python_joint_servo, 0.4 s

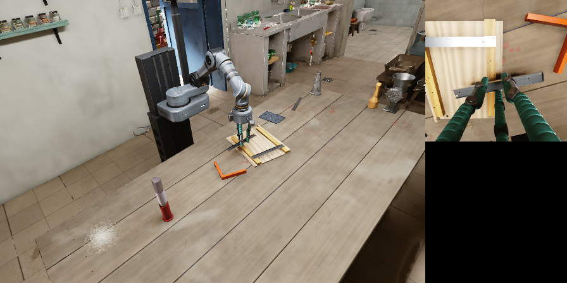R joints -73 84 44 82 -18 63 127, 529 65 841, 0 -1 -100, 43 -90 1, 34. Torso joints 686. Base. Camera 1295 -756 1657, -64 51 -58, 68 73 -10
arm.servo_j([-1.280, 1.473, 0.769, 1.436, -0.308, 1.100, 2.217])
arm.gripper.move(0.034)
torso.move(0.686)
base.move(0.000, 0.000, 0.000)

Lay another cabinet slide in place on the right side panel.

arm.servo_j([-1.288, 1.302, 0.834, 1.317, -0.316, 1.163, 2.539])
arm.gripper.move(0.026)
